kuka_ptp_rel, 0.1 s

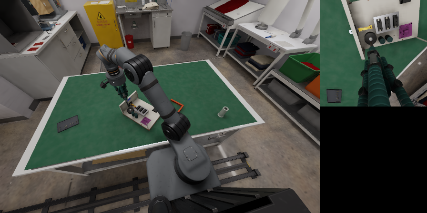R joints -13 -23 38 66 -28 91 25, 566 286 208, -1 -2 -100, -27 -96 2, 30. Torso joints 706. Base. Camera 12 153 772, 58 -13 -80, -22 -98 0

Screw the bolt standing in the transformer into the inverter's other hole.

PTP_REL {A1 0.29, A2 -0.45, A3 0.15, A4 1.14, A5 0.62, A6 -1.65, A7 0.81}
GRIP(0.0)
